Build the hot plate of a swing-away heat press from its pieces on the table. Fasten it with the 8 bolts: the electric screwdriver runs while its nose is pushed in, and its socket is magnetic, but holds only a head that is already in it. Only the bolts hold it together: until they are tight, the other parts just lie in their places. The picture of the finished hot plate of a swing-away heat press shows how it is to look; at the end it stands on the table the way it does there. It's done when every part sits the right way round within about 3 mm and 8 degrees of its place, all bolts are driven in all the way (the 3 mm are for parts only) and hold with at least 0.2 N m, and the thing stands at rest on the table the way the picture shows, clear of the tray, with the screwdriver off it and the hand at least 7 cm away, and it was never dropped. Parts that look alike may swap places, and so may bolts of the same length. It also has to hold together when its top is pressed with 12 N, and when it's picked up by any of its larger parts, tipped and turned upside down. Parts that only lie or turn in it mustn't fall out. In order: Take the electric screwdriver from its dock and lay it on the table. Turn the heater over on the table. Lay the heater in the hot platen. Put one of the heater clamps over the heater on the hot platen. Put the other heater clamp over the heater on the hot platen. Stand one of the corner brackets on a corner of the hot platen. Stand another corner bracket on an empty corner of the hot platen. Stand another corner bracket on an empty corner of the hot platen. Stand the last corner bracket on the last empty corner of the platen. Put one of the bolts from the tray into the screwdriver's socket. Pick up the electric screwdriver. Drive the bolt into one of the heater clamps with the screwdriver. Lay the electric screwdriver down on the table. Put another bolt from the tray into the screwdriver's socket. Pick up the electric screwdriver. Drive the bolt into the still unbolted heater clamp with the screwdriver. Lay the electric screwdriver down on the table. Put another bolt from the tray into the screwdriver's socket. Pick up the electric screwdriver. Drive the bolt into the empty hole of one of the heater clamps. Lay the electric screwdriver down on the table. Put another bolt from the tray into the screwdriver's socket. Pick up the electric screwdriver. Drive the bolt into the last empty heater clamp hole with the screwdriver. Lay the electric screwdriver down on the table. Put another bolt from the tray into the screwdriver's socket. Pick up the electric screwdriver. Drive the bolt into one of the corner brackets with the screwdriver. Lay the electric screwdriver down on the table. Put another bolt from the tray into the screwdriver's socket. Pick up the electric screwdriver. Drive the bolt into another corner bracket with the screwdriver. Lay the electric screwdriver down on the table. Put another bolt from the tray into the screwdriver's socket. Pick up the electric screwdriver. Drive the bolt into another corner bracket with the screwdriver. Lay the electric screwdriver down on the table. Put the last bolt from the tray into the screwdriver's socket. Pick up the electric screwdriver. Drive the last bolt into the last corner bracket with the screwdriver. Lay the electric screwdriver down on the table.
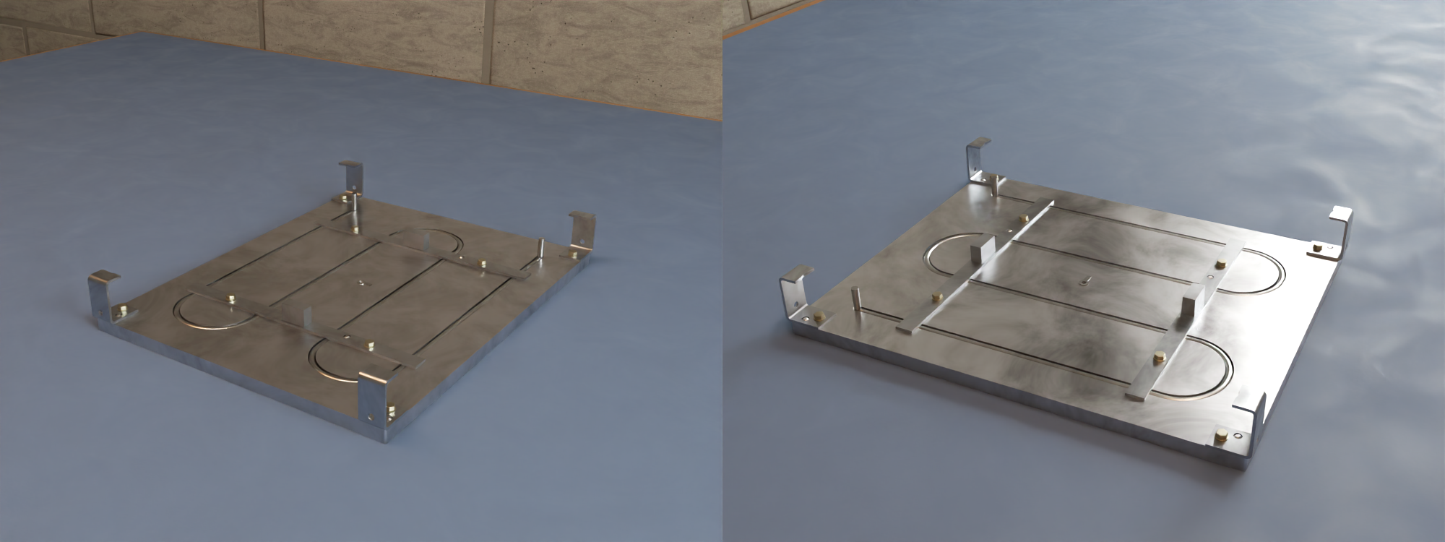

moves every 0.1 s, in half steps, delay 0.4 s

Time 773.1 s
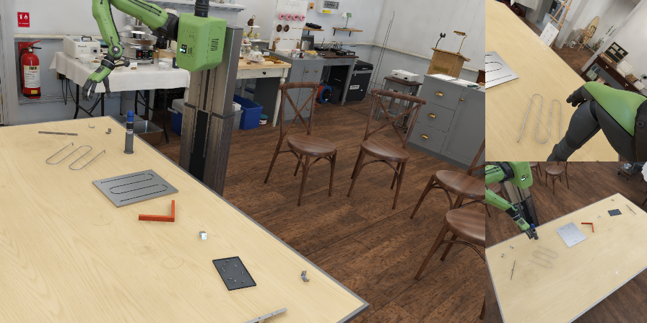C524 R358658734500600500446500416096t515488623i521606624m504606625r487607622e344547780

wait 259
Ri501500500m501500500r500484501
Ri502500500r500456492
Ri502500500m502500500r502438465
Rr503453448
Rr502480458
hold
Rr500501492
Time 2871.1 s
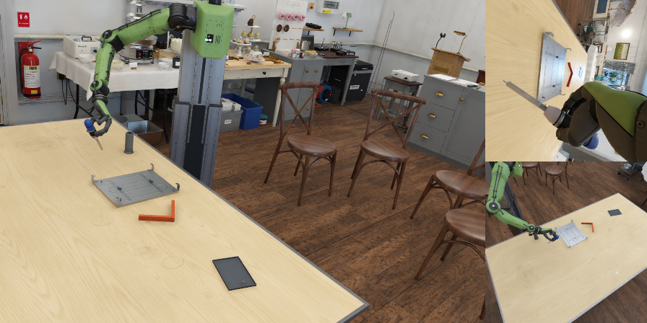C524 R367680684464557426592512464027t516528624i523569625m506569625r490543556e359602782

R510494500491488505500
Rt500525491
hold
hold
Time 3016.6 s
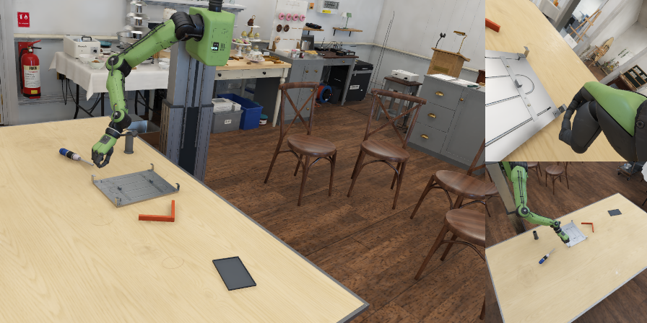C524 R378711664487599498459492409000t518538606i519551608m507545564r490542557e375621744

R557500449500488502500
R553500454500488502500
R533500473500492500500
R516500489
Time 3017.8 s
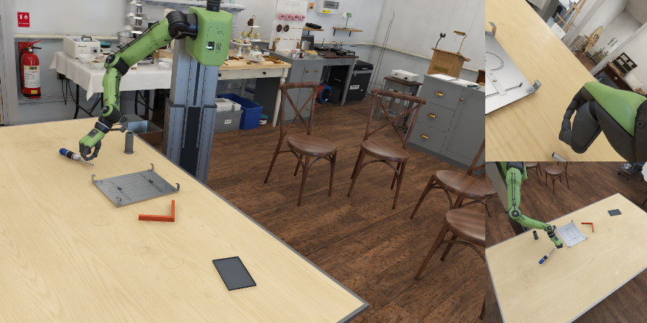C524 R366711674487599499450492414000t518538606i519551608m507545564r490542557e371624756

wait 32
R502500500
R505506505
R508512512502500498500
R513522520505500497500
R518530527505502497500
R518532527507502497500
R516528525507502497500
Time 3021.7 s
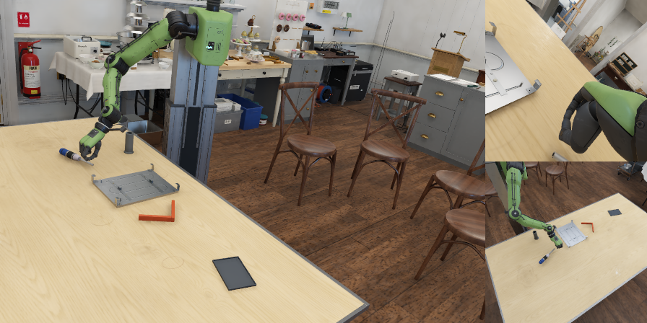C524 R366711674487599499450492414000t518538606i519551608m507545564r490542557e372624756

R511526520
R503522517504500499500
R498516512
R495512505
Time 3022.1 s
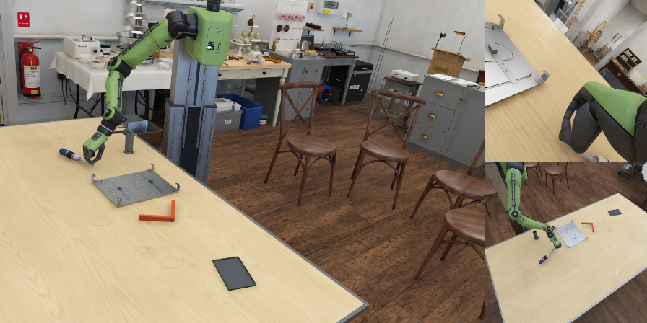C524 R369717679489599503449497414000t518538606i519551608m507545564r490542557e374628759

R495508503
hold
hold
hold
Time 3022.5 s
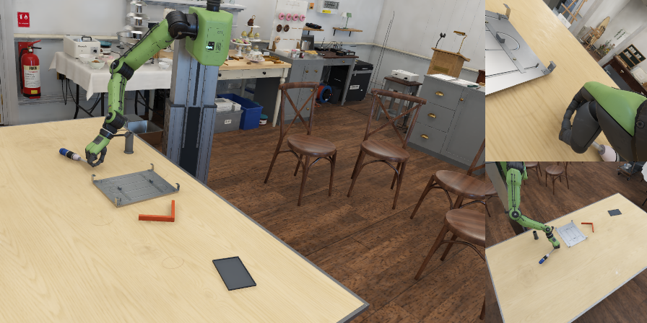C524 R370721683490599506449500414000t518538606i519551608m507545564r490542557e377630760

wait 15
R496500499
R492500501
R491500503
R493500505
R493500503
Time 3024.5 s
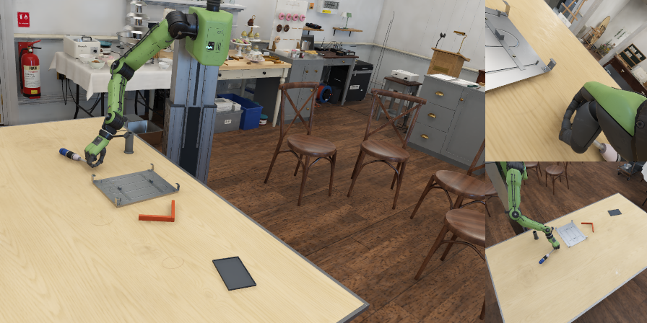C524 R370722683490599506449500414000t518538606i519551608m507545564r490542557e377630760

R493500505
hold
R495502503
R496502501t500503499
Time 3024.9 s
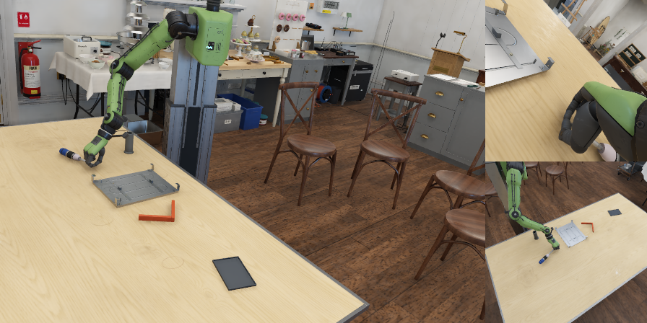C524 R368723683490599505449500414000t518538606i519551608m507545564r490542557e376630760

R495502503
hold
R498502502
R498502502
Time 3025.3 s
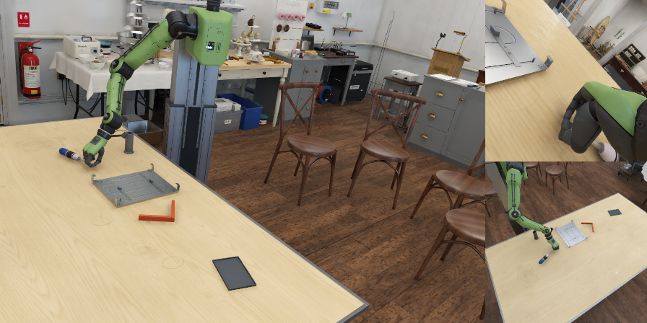C524 R367723684490599505449500414000t518538607i519551608m507545564r490542557e376629760

R498504502
R498504502496500497500
R498504502495500493500t499503499
R498500502490500488500
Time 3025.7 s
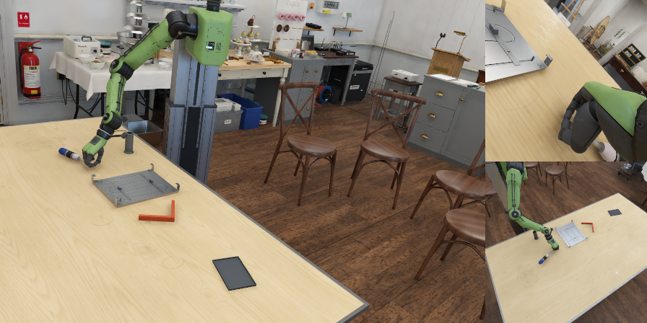C524 R367723684490599505449500414000t519538607i519551608m507545564r490542557e376629760

R496496501487500483500
R494496499487500483500
R492498499489500484500i501495496
R493498495490500486500
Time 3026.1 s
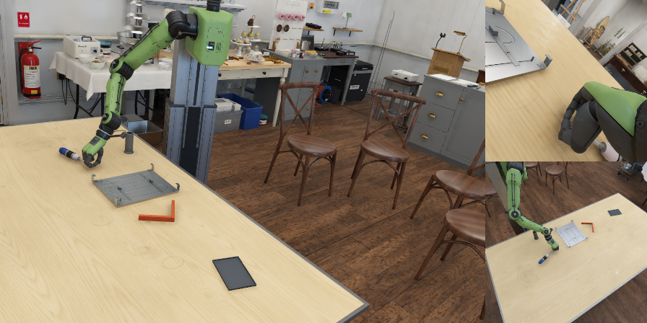C524 R367724684493600503449499414000t519538607i519551608m507545564r490542557e376629761

R493498493493502493500
R493500493
R493500491498500500500
R493500491
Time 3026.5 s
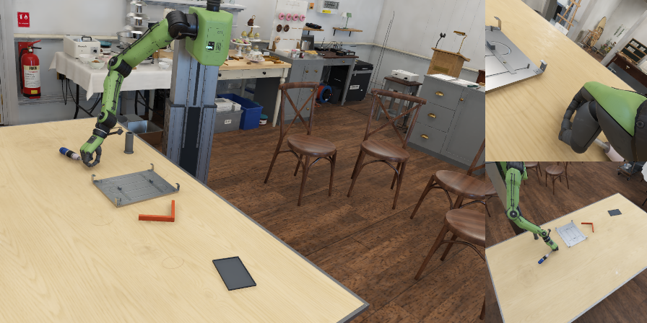C524 R366723684505600494449497414000t518538607i519551608m507545564r490542557e373627762

R493500491
R495500491498500502500
R495500493
R495500493
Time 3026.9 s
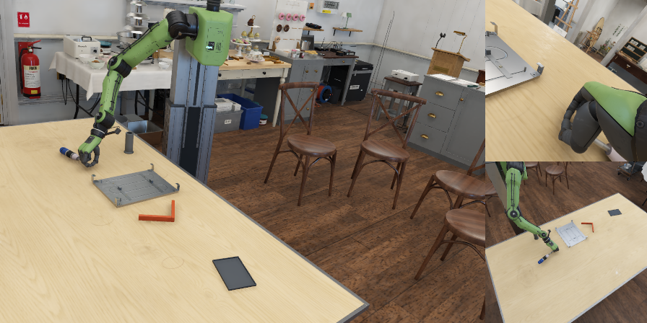C524 R365723682507599491448496414000t518538607i519551608m507545564r490542557e373627761

R495500495t500505497i500498499
hold
hold
hold
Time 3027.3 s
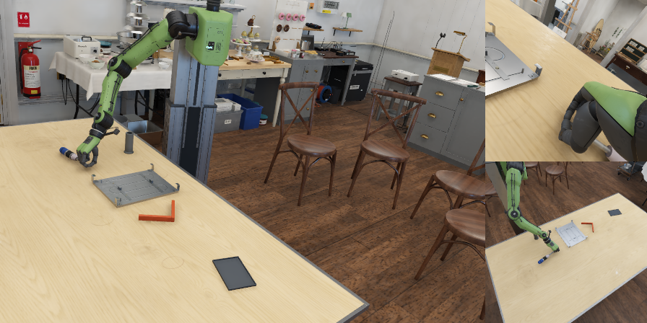C524 R364723681506599490448495414000t518538607i520549606m507545564r490542557e374627760

hold
hold
hold
hold
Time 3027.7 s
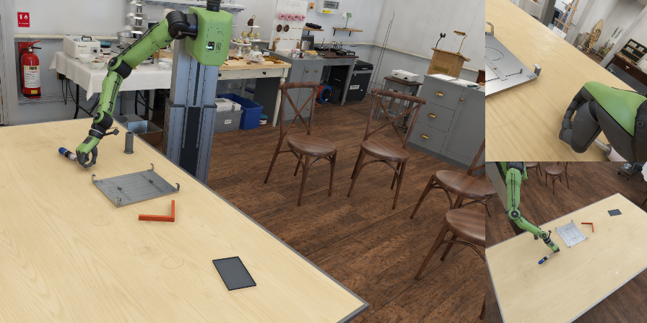C524 R363723680506599490448495415000t518539606i519550607m507545564r490542557e374627760

R502500498
R507500497502500502500
R507500495503500505500
R507500495503500505500
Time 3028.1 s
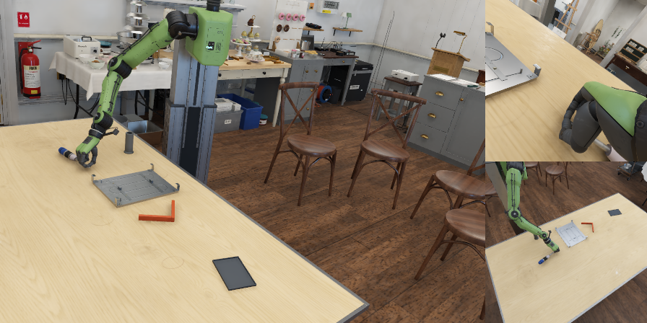C524 R363723680506599490448495415000t518539606i519550607m507545564r490542557e374627759

hold
hold
hold
hold
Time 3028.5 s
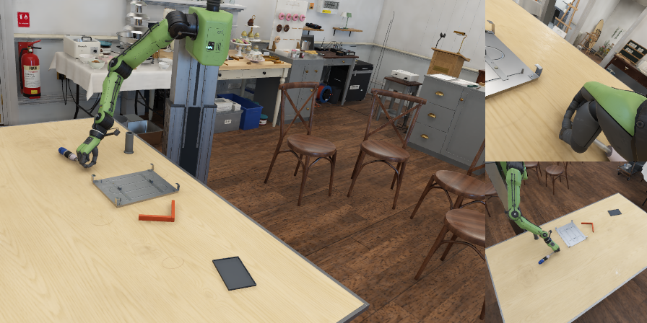C524 R364723679504600491449495414000t518539606i519550607m507545564r490542557e375628759

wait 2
Rt500502499i500499499m500500501r500500501
Rt500499499i500504500m500500502r500499504
Rt500495500i499509501m499499507r500499505
Rt500494501i499509502m499499505r500499506
Ri499508501r500499505
Ri499503500m500500502r500499504
Rm500500502
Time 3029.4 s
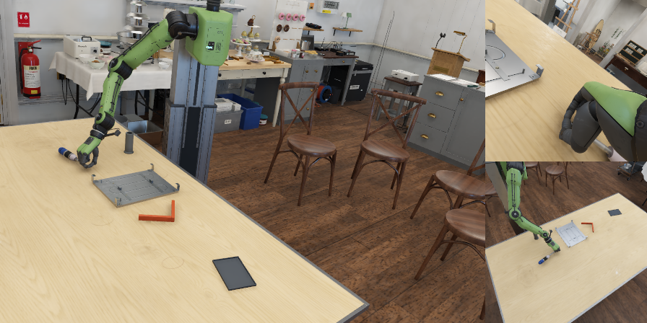C524 R364723679503600492449495414000t518539606i519551606m507545565r490542558e375628759

Rm500500502
Rm500500502
Rm500500502
Rm500500502
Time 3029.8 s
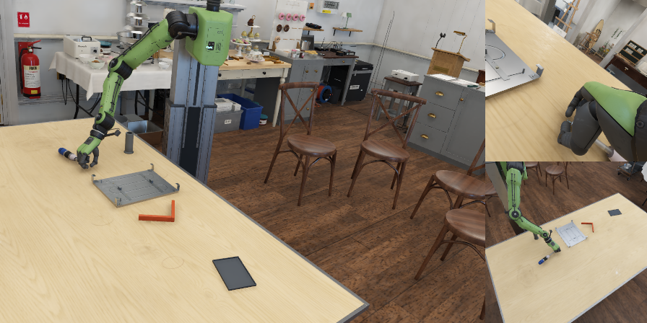C524 R364723679503600492449495414004t518534607i518561608m506543571r490540566e375628759

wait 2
R500496500
R498488500
R496478501
R491466505500500500500
R486458510
R484456511
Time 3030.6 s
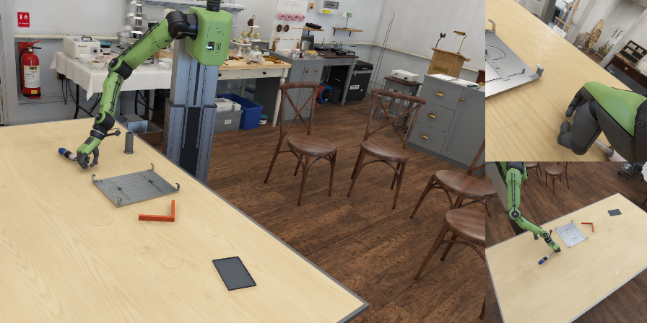C524 R364723679503600492449495414004t518533607i518561608m506543574r490540566e375628759

R483462513
R483472513
R488482510
R495492505500500500500
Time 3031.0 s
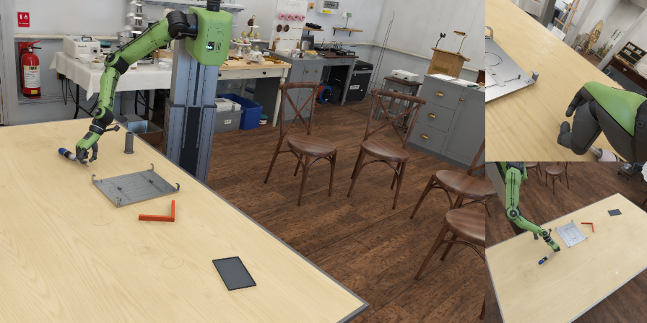C524 R363717680503600491449494414004t518533607i518561608m506543574r490540566e369622760

R499498504
R500500502500500500500
hold
hold
